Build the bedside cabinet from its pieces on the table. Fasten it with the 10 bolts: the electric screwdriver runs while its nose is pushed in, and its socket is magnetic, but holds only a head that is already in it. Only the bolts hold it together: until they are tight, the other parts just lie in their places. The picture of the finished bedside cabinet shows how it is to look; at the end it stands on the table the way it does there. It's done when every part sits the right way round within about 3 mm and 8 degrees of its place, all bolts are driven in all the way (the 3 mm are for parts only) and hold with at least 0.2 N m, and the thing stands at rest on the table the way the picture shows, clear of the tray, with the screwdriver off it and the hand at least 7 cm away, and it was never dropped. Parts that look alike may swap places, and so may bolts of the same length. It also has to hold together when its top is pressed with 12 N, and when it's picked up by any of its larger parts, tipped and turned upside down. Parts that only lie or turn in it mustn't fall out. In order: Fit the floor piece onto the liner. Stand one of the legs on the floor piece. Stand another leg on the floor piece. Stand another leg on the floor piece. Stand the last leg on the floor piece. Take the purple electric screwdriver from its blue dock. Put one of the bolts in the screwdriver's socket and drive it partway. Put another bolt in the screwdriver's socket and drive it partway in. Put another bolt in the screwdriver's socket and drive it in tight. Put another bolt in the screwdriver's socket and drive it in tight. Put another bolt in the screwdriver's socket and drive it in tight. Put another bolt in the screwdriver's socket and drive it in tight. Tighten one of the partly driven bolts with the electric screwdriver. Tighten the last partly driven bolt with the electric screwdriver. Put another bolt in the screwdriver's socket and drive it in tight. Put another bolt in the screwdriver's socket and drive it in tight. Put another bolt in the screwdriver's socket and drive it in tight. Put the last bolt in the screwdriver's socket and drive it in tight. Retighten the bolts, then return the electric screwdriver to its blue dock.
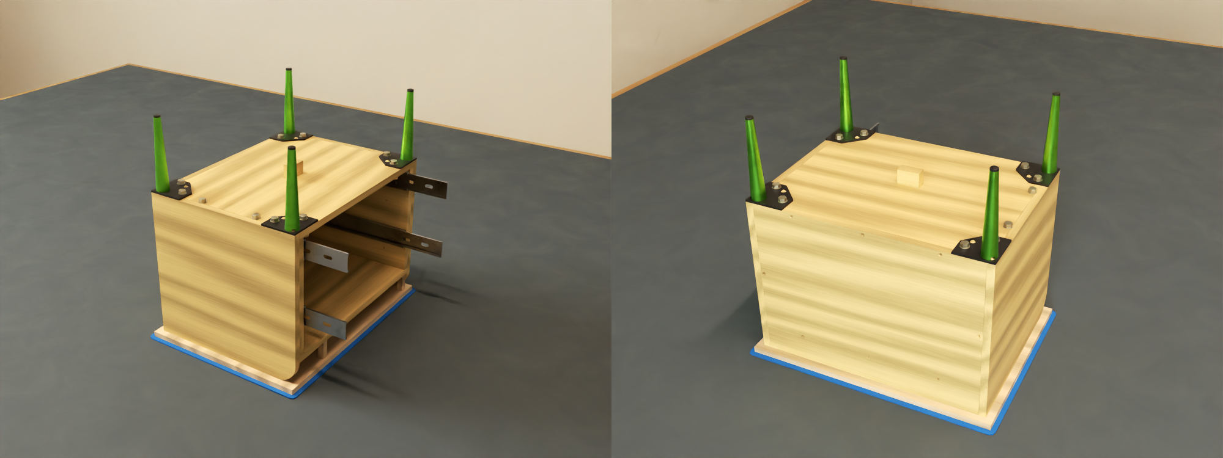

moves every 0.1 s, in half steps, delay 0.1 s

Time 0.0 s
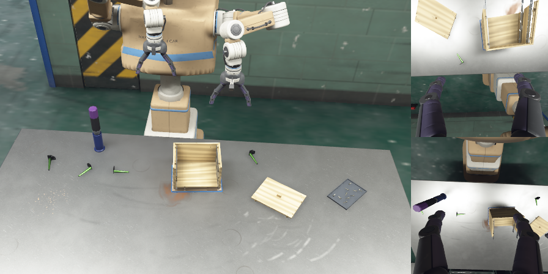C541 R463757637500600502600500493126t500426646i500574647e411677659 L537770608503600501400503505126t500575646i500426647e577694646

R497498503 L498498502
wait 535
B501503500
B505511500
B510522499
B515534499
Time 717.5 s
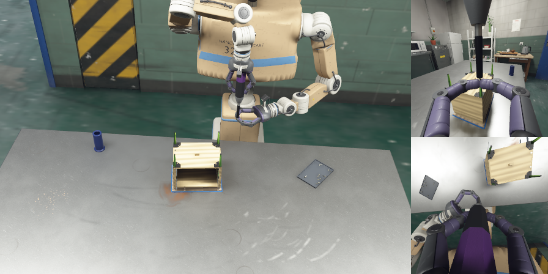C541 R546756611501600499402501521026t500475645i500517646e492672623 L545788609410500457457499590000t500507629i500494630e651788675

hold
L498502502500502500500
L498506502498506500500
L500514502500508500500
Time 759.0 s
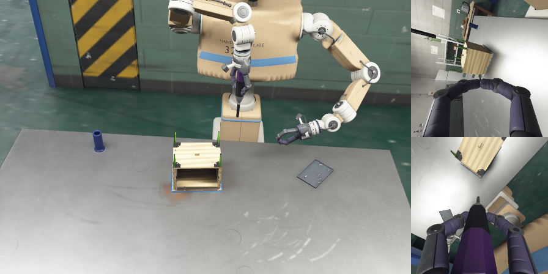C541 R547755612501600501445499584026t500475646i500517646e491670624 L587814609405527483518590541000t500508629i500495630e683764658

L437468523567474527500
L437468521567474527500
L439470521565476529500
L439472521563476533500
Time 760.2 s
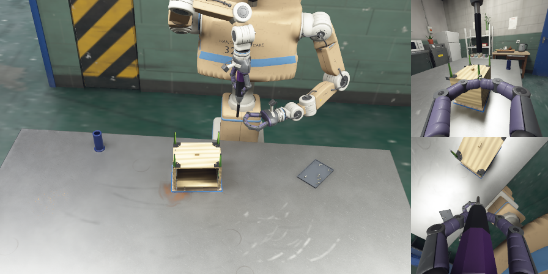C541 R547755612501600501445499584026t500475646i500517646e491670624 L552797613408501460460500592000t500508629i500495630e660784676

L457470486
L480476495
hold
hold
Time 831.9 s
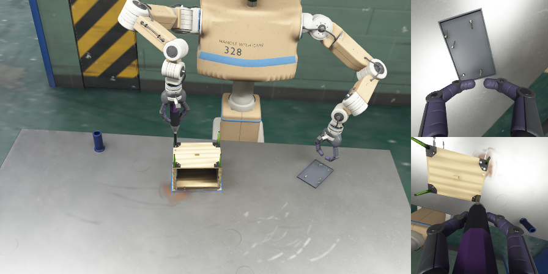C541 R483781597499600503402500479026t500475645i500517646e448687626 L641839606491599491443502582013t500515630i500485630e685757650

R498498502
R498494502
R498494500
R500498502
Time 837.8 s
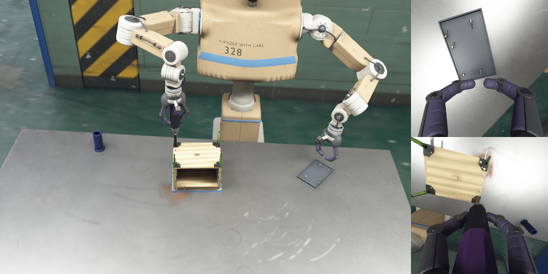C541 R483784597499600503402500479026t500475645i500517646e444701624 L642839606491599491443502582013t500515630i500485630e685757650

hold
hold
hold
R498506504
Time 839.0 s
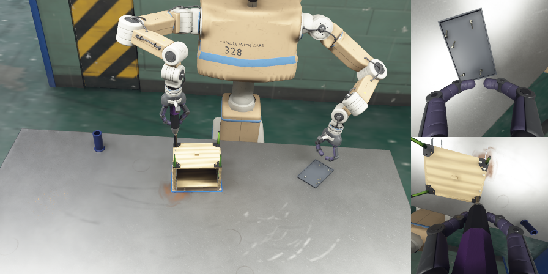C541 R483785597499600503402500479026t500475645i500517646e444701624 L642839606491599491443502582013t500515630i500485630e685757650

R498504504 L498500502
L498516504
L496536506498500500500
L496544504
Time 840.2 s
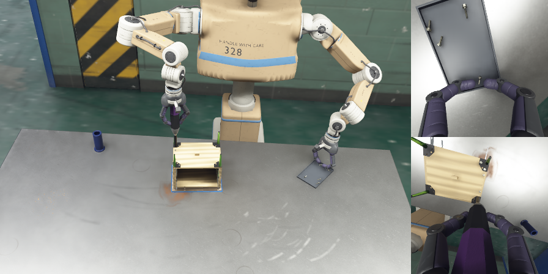C541 R483785596499600503402500479026t500475645i500517646e444701623 L641851606490599490443502582013t500515630i500485630e682762653

hold
hold
L500498502500500498500
hold
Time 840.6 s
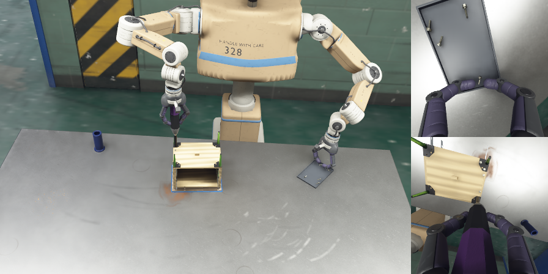C541 R483785596500600503402500479026t500475645i500517646e444701623 L641851606490599490443503582013t500515630i500485630e682762653

hold
Ri500463478 L500500502
Lt500498500i500502500
Lt500495500i500505500
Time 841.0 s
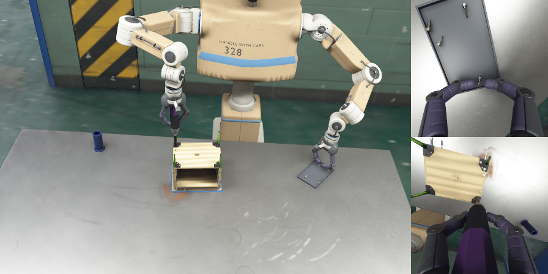C541 R483785596500600503402500479026t500475645i500517646e444701623 L641851606491599490443503582013t500515630i500485630e682762652

R498504504 L500498502
Lt500496500i500505500
Ri500463479 Lt500497500i500505500
Lt500497500i500505500
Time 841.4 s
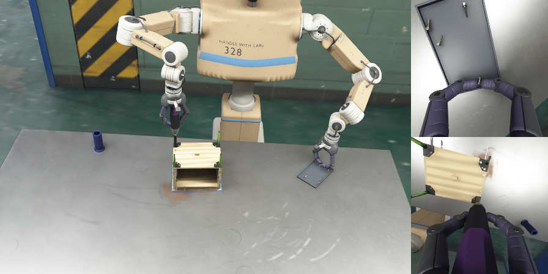C541 R483785596500600503402500479026t500475645i500517646e444701623 L641852607491599490443503582003t500510630i500490630e682763652

Lt500497500i500504500
L498498502t500501500i500501500
L498500502t500499499i500504498
Lt500498498i500505497
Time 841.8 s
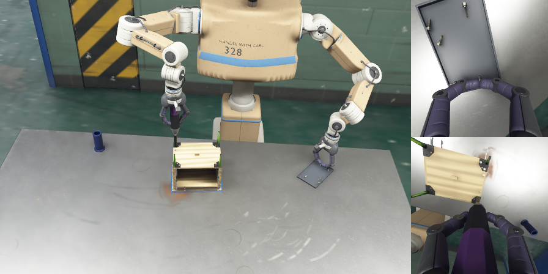C541 R483785596500600503402500479026t500475645i500517646e444701623 L641852607491599490443503582000t500508630i500494631e682762652

hold
L498498502
hold
hold
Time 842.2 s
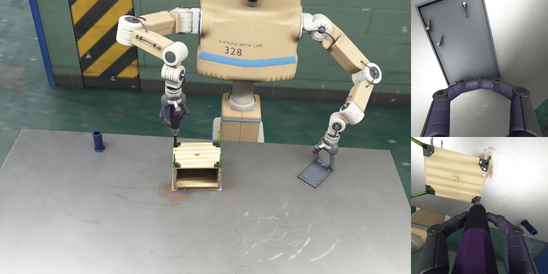C541 R483785596500600503402500479026t500475645i500517646e444701623 L641852607491599490443503582000t500508629i500494630e682763652

hold
hold
hold
L500500502
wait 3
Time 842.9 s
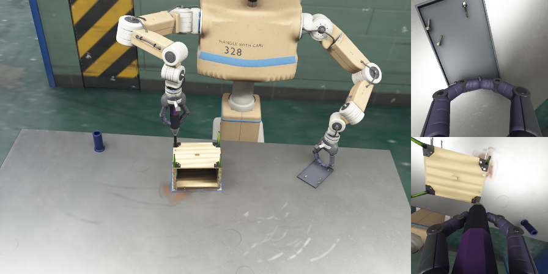C541 R483785596500600503402500479026t500475645i500517646e444701623 L641852607491599490443503582000t500508629i500494630e682763653

hold
hold
hold
Le483524519
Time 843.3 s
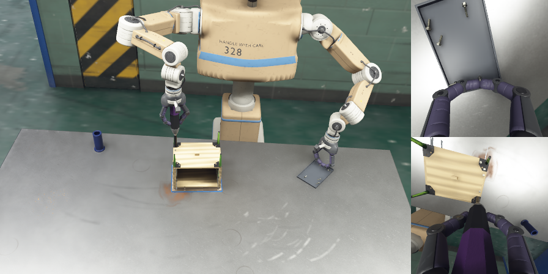C541 R483785596500600503402500479026t500475645i500517646e444701623 L641852606491599490443503582000t500508629i500494630e682763653

hold
L498498504
R496500504 L498492502
R496490504 L498482502
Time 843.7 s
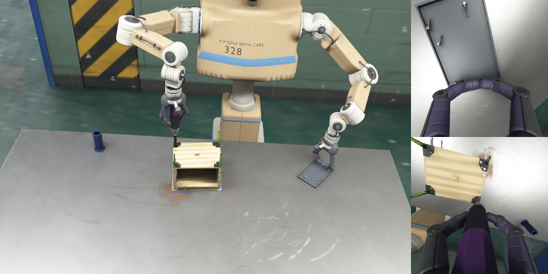C541 R483785596500600503402500479026t500475645i500517646e444701623 L641852607491599490443503582000t500508629i500494630e680765655

R498482504i500463478 L500468502
R500476504e504478504 L498460502
R500462504e506462508 L500458502e513480487
R500450502e508452512 L500464502
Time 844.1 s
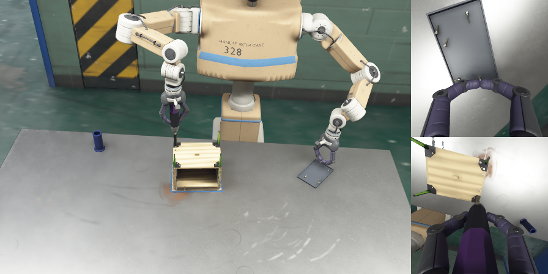C541 R483782597499600503402500480026t500475646i500517646e444699624 L641846607491599490443503582000t500508629i500494630e682763655

R500448502e511452514 L500476502e509482486
R500454502e513456513
R500470502 L500496502
hold
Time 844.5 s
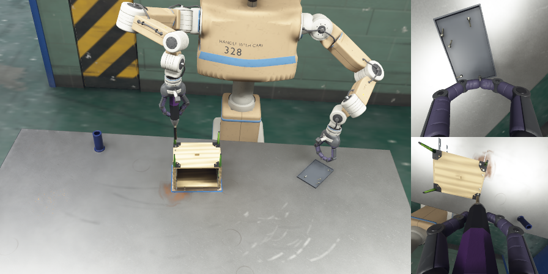C541 R483773597499600503402500479026t500475645i500517646e445690627 L641842607491599490443503582000t500508629i500494630e684760653

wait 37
Ri500462477
hold
hold
hold
hold
hold
hold
hold
hold
hold
hold
hold
hold
hold
hold
hold
hold
hold
hold
hold
hold
hold
hold
hold
hold
hold
hold
hold
hold
hold
hold
hold
hold
hold
hold
hold
hold
R500490504 L496494502498500502500
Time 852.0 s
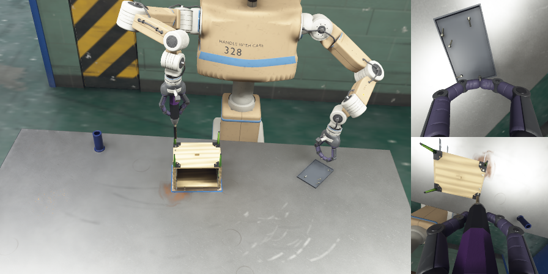C541 R483772596499600503402500479026t500475646i500517646e446689627 L641842607491599490443503582000t500508629i500494630e684760652

R502472504e508474508 L482480505496500508500
R510452506498502500500e517454515 L464464506493502516500
R533440513498504500500e535438517 L442456508487504527500
R557440520500504500500e551434512 L424456511483506535500
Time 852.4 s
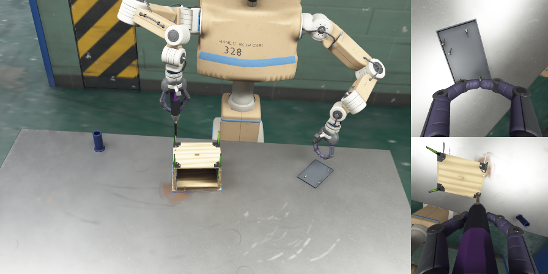C541 R485767597499600502402500480026t500475645i500517646e447684629 L636837607484598487443502582000t500508629i500494630e685759654

R581456523502504500500 L412456512482506539500
R595474524e563472483 L408456512480508541500
R601484528500504500500 L408458512480508541500
R599484528500504500500 L410460512480506541500
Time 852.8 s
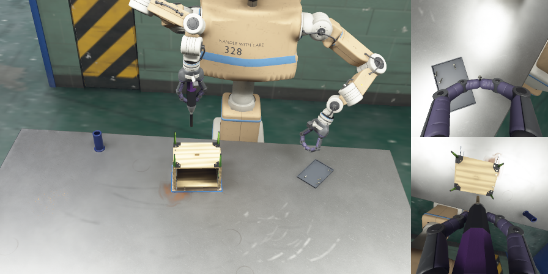C541 R502759601499600503402499483026t500475646i500517646e458674629 L618828609458588476447498585000t500508629i500494630e688757662

R599486528 L412460510480504543500
R599488526500502498500 L412462508478506543500
R599488526500504498500 L412462506478506541500
R595488526 L412462508478504541500
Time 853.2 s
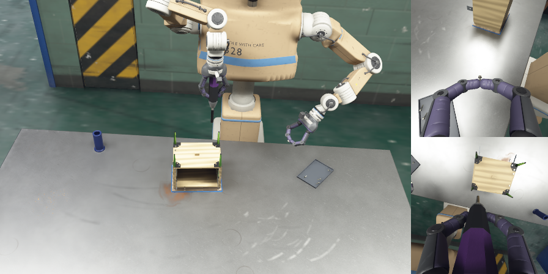C541 R523757606498600502401499485026t500475646i500517646e473672625 L600819611434568468452495588000t500508629i500494630e687760670

R587488524500504498500 L414460512478504541500
R581488525 L413460514478504541500
R563488519500502500500 L413460514478502539500
R545490514 L409460514478502539500
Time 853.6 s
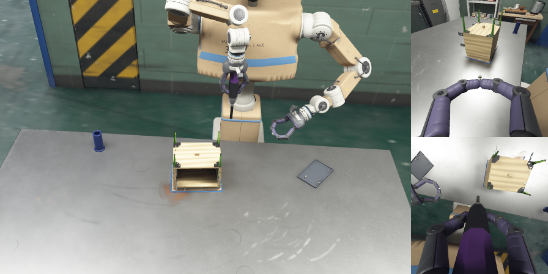C541 R541756611498600503401499487026t500475646i500517646e489671623 L582810613418542462456496590000t500508629i500495630e680769677

R522492507 L408462512478502539500
L408462510478502537500
R496496502500500498500 L408462504479502533500
R496496502 L410466496485502527500
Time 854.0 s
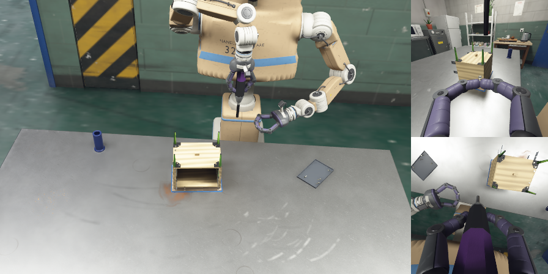C541 R545755612498600503401498488026t500475646i500517646e495671624 L564802615410512458458498591000t500508629i500495630e667779682

L415470488491502516500
L425470481
L445468482
L463468488500500500500
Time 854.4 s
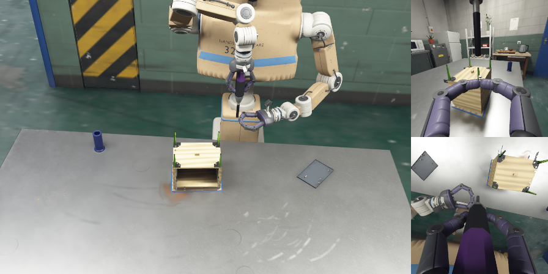C541 R545755612499600503401499488026t500475646i500517646e495671624 L548795611409500459459499591000t500508629i500495630e653787678

L484480497
hold
hold
L500498502
hold
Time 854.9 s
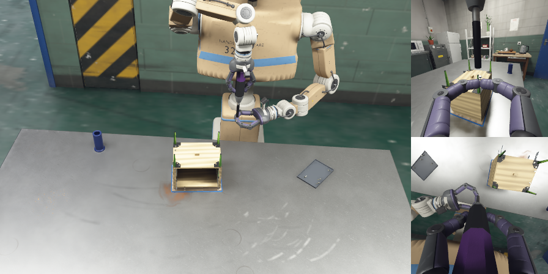C541 R545755612499600503401499488026t500475646i500517646e494671624 L545792610409500459459499591000t500508629i500495630e649788676

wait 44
L498496502
L498492500500504500500
L500486500500506500500
L500484498500508500500
L500486498500506500500
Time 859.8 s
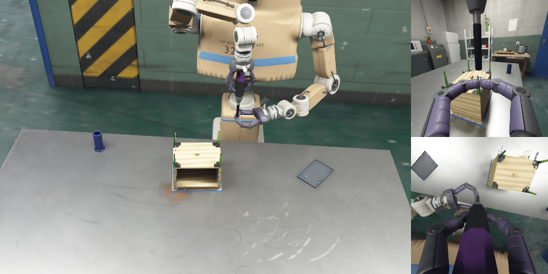C541 R545755612499600503401499488026t500475646i500517646e494671624 L545791610408500461461499592000t500508629i500495630e650788675

L498486500
L498488502
hold
hold
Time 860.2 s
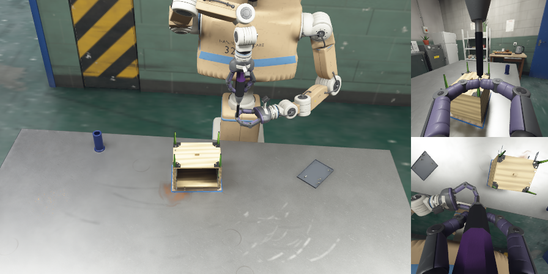C541 R545755612499600503401499488026t500475646i500517646e494671624 L545789610407501463463499593000t500508629i500495630e651788673

L500496502500498500500
hold
L498496504500496500500
hold
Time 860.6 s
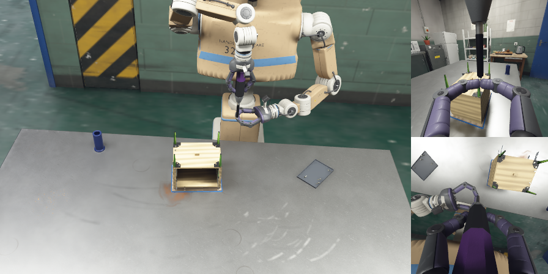C541 R545755612499600503401499488026t500475646i500517646e494671624 L545789610407501462462499593000t500508629i500495630e651788673

L498496504
L498496502500498500500
L498496502
L498496502500498500500
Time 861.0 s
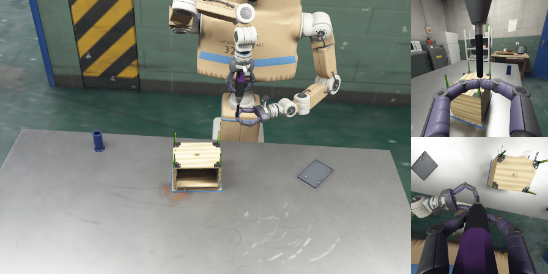C541 R545755612499600503401499488026t500475646i500517646e494671624 L545788610408501460460499592000t500508629i500495630e650788674

L498496502498498500500
L498496502498496500500
L498496502
hold
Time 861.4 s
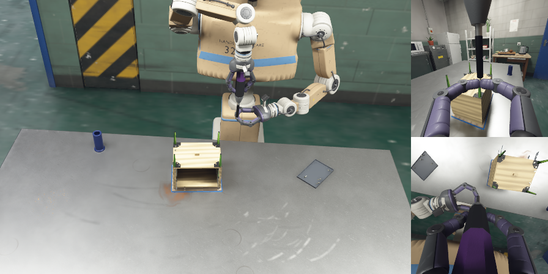C541 R545755612499600503401499488026t500475646i500517646e494671624 L545788610409500459459499591000t500508629i500495630e650788676

L500496502500498500500
hold
L498496504500498500500
L498496502500498500500
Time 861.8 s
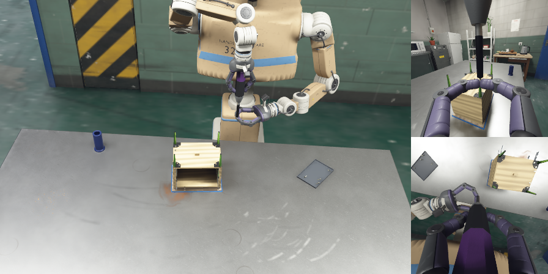C541 R545755612499600503401499488026t500475646i500517646e494671624 L545788610409500458458499591000t500508629i500495630e650788676

L498498502500498500500
L498498502500496500500
hold
L498496502
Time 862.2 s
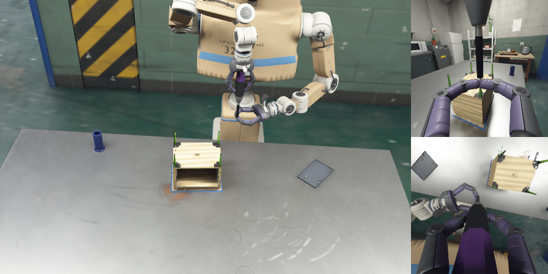C541 R545755612499600503401499488026t500475646i500517646e494671624 L545788610410500456456499590000t500508629i500495630e649788678

L500496502500498500500
hold
L498496504500498500500
hold
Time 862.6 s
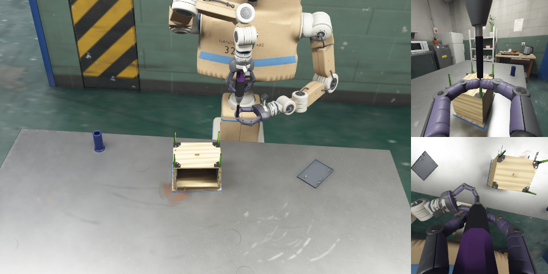C541 R545755612499600503401499488026t500475645i500517646e494671624 L545788610411500455455499589000t500508629i500495630e649788679

L498502502500502500500
L498508500500506500500
L500516500500508498500
L500522502
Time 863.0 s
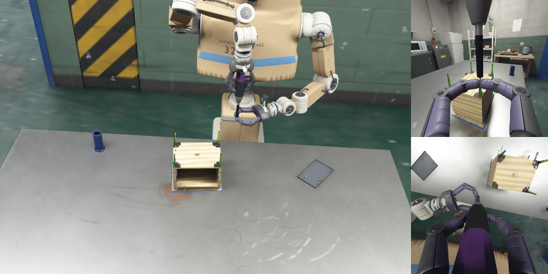C541 R545755612499600503401499488026t500475646i500517646e494671624 L545789610410500457457499590000t500508630i500494630e649788678

hold
L498506504500502500500t500498499
hold
hold
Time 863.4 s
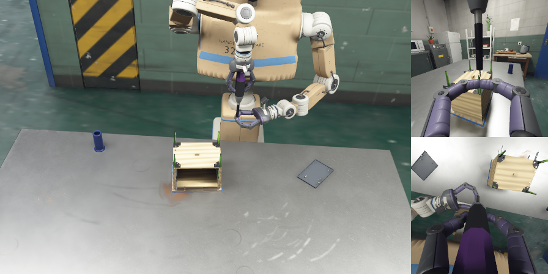C541 R545755612499600503401499488026t500475646i500517646e494671624 L545792610409501459459499591000t500507629i500496630e649788676

Le479506517
hold
hold
hold
